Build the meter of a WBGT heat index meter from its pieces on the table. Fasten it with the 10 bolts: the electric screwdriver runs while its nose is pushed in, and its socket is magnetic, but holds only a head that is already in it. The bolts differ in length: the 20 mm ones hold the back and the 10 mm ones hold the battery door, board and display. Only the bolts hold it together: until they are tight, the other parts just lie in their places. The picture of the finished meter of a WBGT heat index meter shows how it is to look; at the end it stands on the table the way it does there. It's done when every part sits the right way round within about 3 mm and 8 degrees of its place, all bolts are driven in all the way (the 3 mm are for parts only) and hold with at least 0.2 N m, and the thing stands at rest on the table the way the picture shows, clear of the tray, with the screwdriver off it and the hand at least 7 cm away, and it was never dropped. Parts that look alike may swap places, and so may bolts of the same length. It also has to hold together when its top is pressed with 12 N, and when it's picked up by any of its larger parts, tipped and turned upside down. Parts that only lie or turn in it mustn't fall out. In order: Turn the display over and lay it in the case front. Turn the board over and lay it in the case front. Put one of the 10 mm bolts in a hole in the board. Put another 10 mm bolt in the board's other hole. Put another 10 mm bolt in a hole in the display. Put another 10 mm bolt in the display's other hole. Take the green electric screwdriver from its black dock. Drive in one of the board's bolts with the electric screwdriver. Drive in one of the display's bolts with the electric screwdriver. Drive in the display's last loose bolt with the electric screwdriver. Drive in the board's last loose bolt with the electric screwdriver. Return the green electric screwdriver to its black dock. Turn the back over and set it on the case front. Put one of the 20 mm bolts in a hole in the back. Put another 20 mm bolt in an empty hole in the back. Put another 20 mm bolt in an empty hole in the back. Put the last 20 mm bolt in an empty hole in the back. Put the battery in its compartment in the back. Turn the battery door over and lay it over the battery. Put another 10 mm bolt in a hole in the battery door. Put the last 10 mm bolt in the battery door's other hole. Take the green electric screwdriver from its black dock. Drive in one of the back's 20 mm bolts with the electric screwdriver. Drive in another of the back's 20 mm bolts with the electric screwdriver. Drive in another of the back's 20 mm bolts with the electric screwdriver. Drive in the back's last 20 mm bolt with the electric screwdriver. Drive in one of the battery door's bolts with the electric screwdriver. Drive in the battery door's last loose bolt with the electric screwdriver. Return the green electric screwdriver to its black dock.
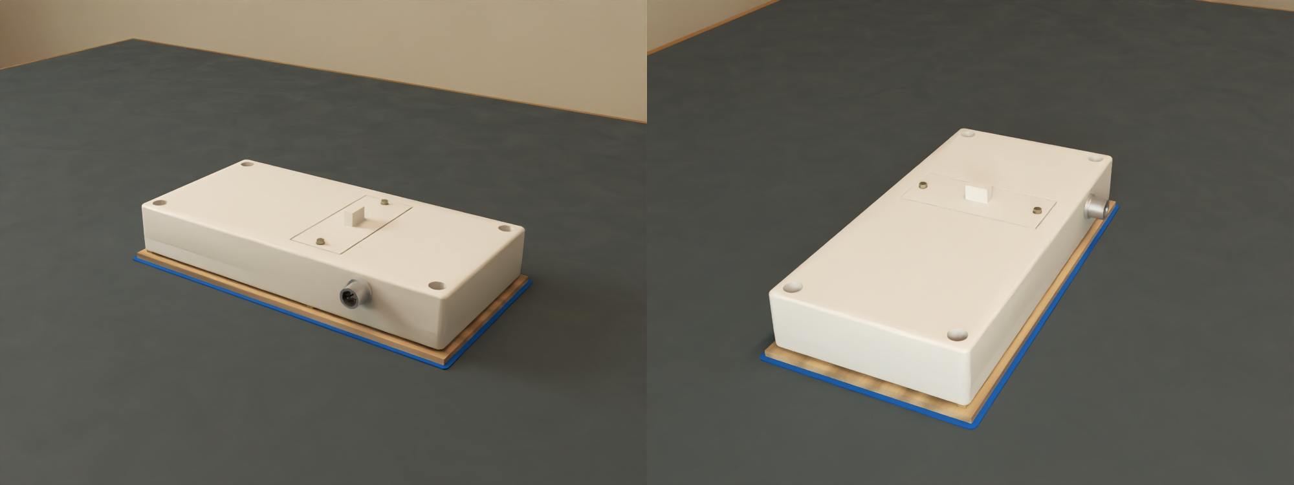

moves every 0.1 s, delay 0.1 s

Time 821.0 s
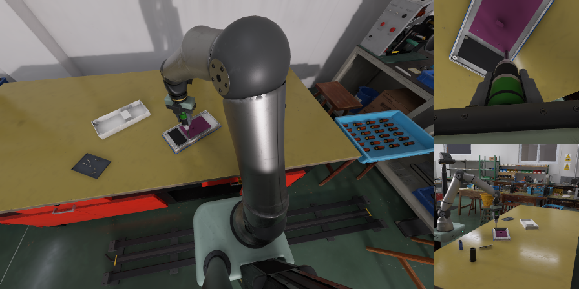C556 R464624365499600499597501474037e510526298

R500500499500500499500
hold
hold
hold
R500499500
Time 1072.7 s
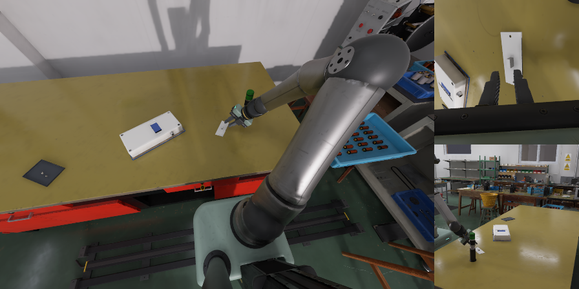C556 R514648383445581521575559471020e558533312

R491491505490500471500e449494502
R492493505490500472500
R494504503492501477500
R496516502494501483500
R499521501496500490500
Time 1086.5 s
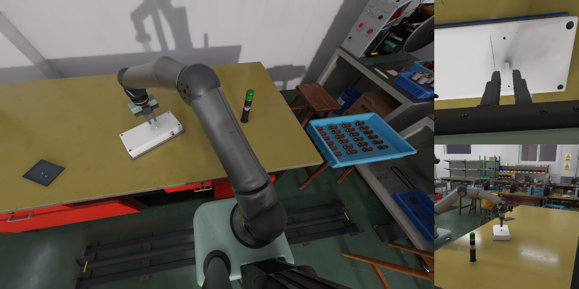C556 R418637378500600500579500562017e489554327

hold
hold
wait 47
B500501500
B500508500
B500520500
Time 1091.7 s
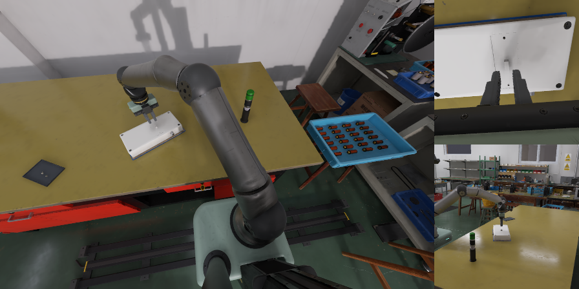C556 R418636378500600500579500562017e490553327

B500534500
B500547501
B500555501
B500559501
B500559500
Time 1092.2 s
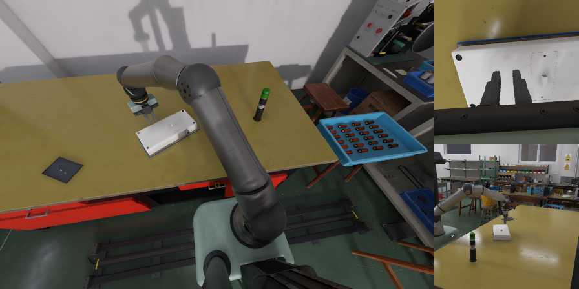C556 R418636378500600500579500562017e489553327

B500555500
R500500500 B500548500
B500537501
B500525501
B500511500
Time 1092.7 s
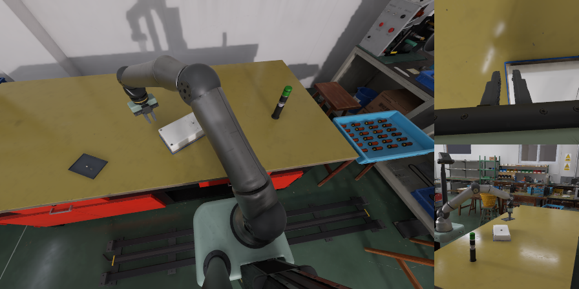C556 R418636378500600500579500562017e490553327

hold
hold
hold
hold
hold
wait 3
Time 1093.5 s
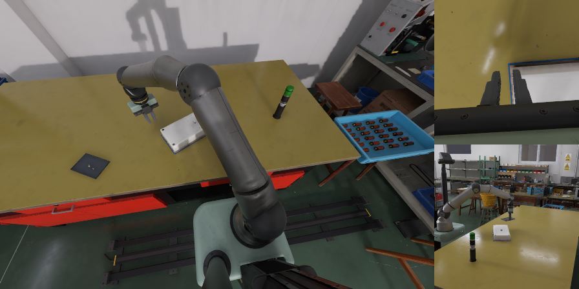C556 R418636378500600500579500562017e489553327

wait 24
R499500499501498500495
R493501496502492502500
R486502491505484503500
R479503486508476504500
R474503482510470504500
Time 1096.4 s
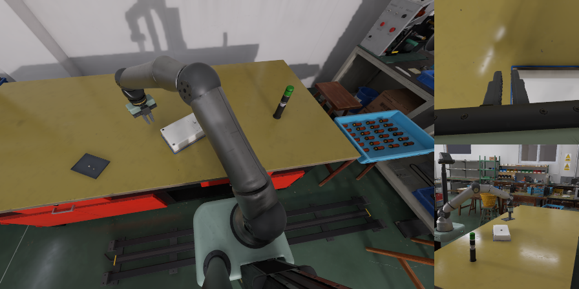C556 R415637376497600504571499571012e489552325

R473503482512467504500
R473504482513467503500
R473504481514467501500
R472503481515468500500
R473502481516469500500
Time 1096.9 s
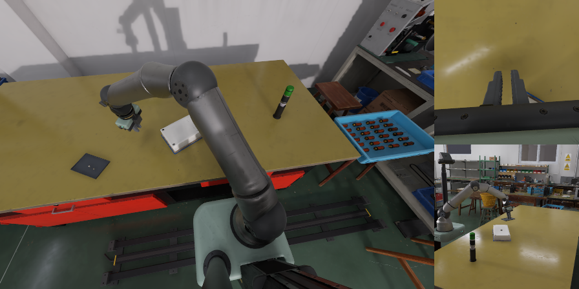C556 R400639366484597521518482597012e487549320

R473502482517469498500
R473502482517469497500
R473502481518470496500
R474502482519471495500
R474502482520472494500e485503485
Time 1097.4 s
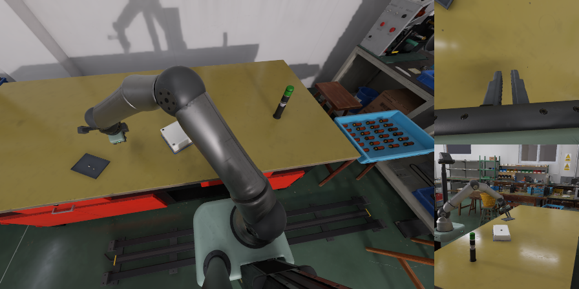C556 R383640354470587539456451575012e479548311

R474502481521472493500
R473502480522473492500
R472502480523474491500
R473502482523475490500
R474501482524477489500
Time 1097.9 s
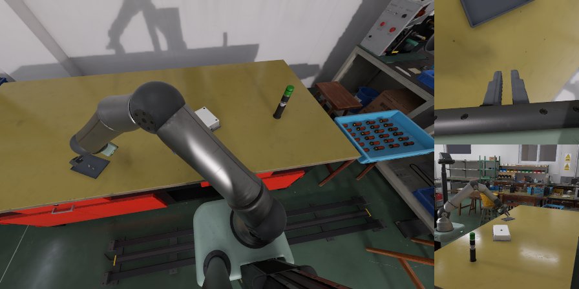C556 R370641344459575552423441525012e471550303

R475503481525478488500
R474503480525479488500
R474502481525480487500
R473502481526481486500
R474505482526482486500
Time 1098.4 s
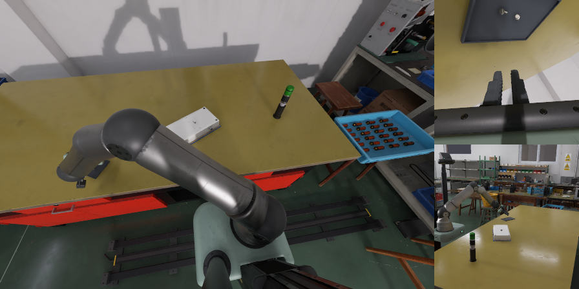C556 R356643333450558564413463466012e460557292

R477512484523485487500
R482518487519489490500
R490523493511494495500
R498524497
R501519500
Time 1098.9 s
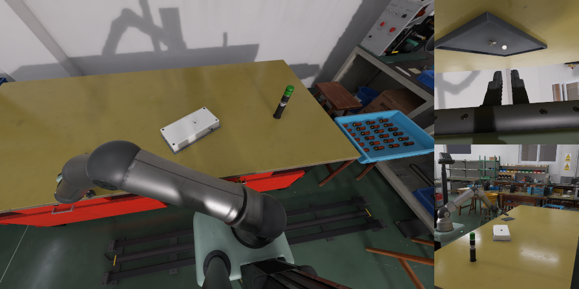C556 R345652326444544571421500438012e449570283

R500514499
R500507500
hold
hold
hold
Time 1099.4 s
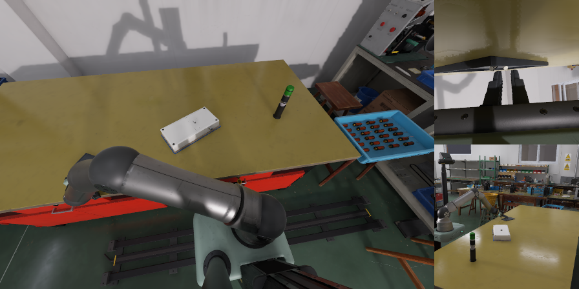C556 R345657326444544571421500438012e447573283

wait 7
R500501500
R500503500
R500504500
R500504500
R501504500
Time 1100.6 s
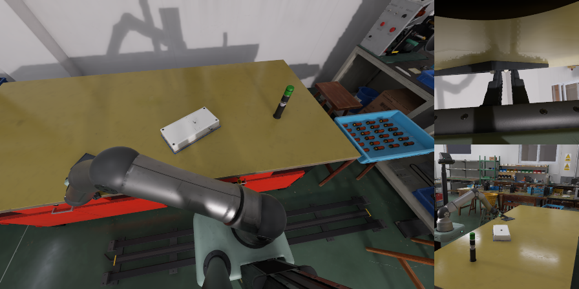C556 R345658326444544570421500438012e447573283

R501504500
R501504499
R501506499
hold
hold
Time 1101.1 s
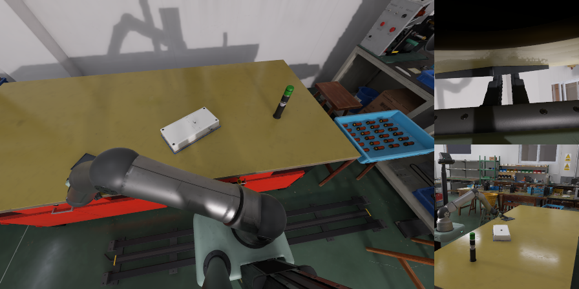C556 R345659326444543571421499438012e447574283

hold
R500505500
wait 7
Re497500488
hold
hold
hold
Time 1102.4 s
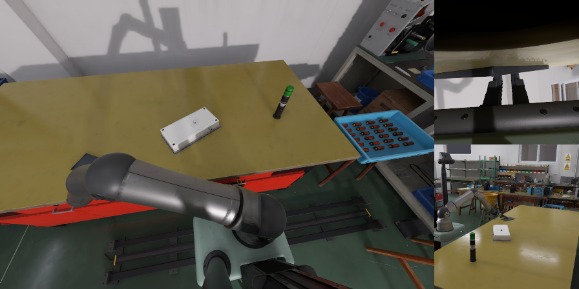C556 R345659326444543571422500438012e446574280

hold
R501505499499500499487
hold
hold
hold
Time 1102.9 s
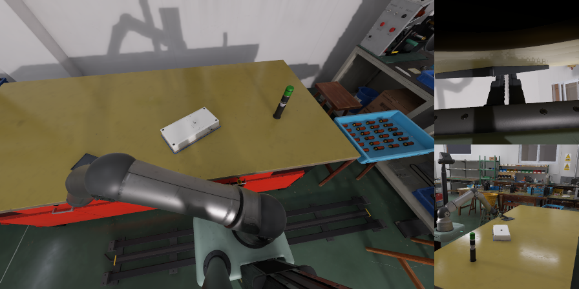C556 R345659326444543571421500438006e446574279

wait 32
R501503499
R501495499
R503485500499501499500
R511474504498505498500
R522472509495510497500
R536480515492517496500
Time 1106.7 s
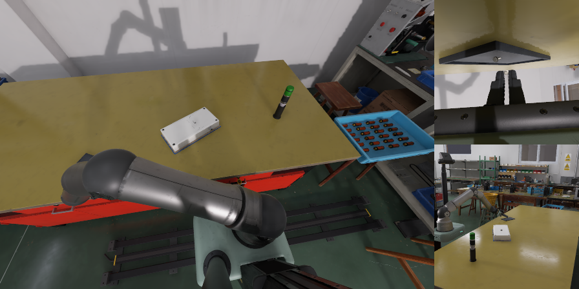C556 R348653326447545572420500441006e449569280

R547491520490523494500
R552496520489526494500
R554496520488526496500
R553496520487526497500
R553497521487526498500
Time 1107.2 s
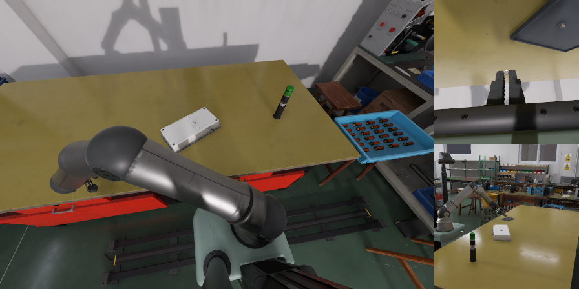C556 R372646336481562576403499477006e457557285

R552497519487526499500
R552496518487526500500
R552496518487526501500
R553495518488526503500
R552494517488526504500
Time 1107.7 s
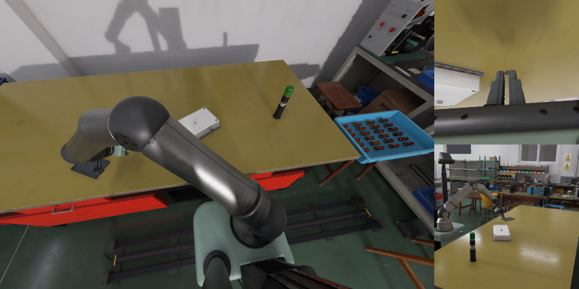C556 R400644346515579559403499525006e468550296

R551494517488526505500
R549495517489526506500
R548494517490526507500
R547494517491525509500
R546494517491525510500
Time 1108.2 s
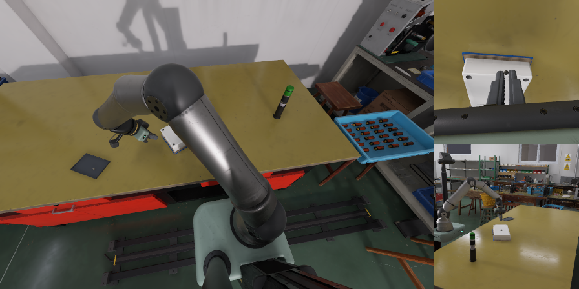C556 R427641356527591530426500568006e483541305

R545494517492525510500
R544494518493525510500
R545494519495525511500
R544495520496525512500
R544493519497525512500
